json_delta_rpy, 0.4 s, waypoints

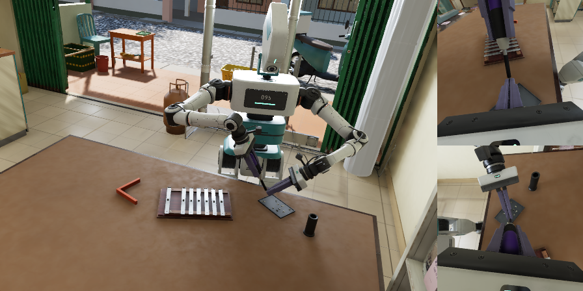R 452 -34 941, 0 50 -87, 92 -34 -20, 30. L 451 36 839, 0 -78 -63, -100 0 0, 2. Base. Camera 1704 -251 1703, -89 3 -46, -2 100 9

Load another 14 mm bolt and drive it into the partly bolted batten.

{"right": {"position": {"x": 0.9, "y": 0.7, "z": -0.4}, "rotation": {"roll": -5.6, "pitch": 17.7, "yaw": -34.1}, "grip": 0.16}, "left": {"position": {"x": -0.4, "y": -1.0, "z": 1.3}, "rotation": {"roll": -0.3, "pitch": 0.0, "yaw": -0.1}, "grip": 0.00}}
